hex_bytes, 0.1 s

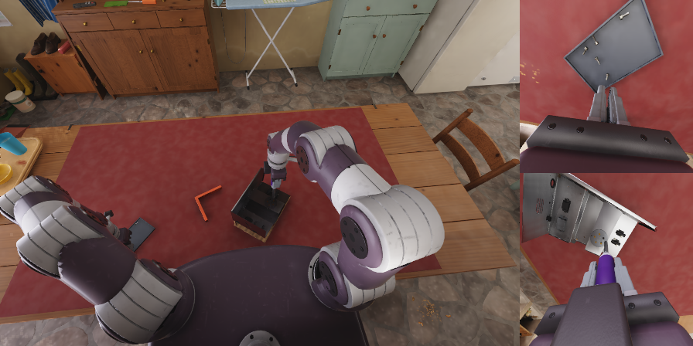R 61 737 436, 0 100 0, -13 0 99, 31. L -520 901 226, 2 100 -7, 98 0 22, 8. Base. Camera 1710, 0 84 54, 100 0 0

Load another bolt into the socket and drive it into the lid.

7F57F880D800800800C7A800800800800800800E74800800800
